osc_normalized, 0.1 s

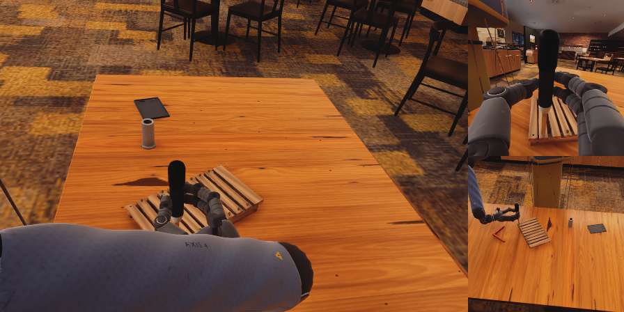R 506 -443 180, -5 100 1, 100 5 1, 23, tips 0 -23 176, 15 22 178, -15 23 178. Base. Camera 274 -962 708, 46 67 -58, 86 -50 10

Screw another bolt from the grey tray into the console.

[0.017, 0.001, 0.000, 0.000, 0.000, 0.000, 0.89, 0.000, 0.000, 0.000, 0.000, 0.000, 0.000, 0.000, 0.000, 0.000, 0.000, 0.000, 0.000]
